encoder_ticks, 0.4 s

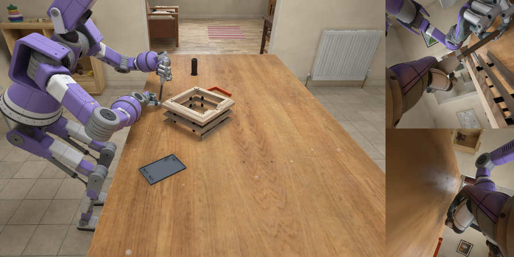R joints 93 37 -95 117 6 -18 -24, 462 97 13, 80 46 -39, -52 86 -4, 0, tips 18 39 106, 19 51 108, 7 45 63, -10 43 56. L joints 61 44 -25 104 131 -54 -147, 534 70 168, 70 -71 -10, 69 70 -18, 0, tips 35 -63 103, 20 -37 69, 6 -36 68, -9 -32 64. Torso joints 305. Base. Camera 604 -1086 638, 2 83 -56, 100 -2 1
3104,2468,964,3382,2114,1844,1780,0,18,39,106,19,51,108,7,45,63,-10,43,56,2747,2544,1761,3229,3535,1434,370,0,35,-63,103,20,-37,69,6,-36,68,-9,-32,64,305,0,0,2048

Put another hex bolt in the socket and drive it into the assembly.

3102,2468,965,3382,2113,1845,1780,0,18,36,106,19,54,108,7,45,63,-10,43,56,2761,2549,1759,3233,3532,1435,392,0,35,-65,101,21,-45,58,6,-46,57,-10,-43,52,305,0,0,2048
